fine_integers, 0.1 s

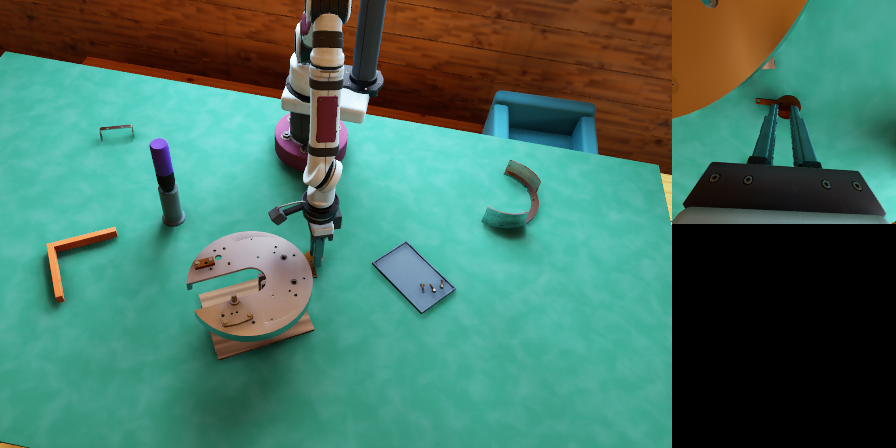R 323 77 15, 0 0 -100, -92 -39 0, 17. Camera 1067 175 1042, -63 -6 -77, -18 98 7
32259,7666,1537,-26143,17395,1,1666

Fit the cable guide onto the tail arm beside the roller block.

32256,7663,1987,-26123,17365,3,17
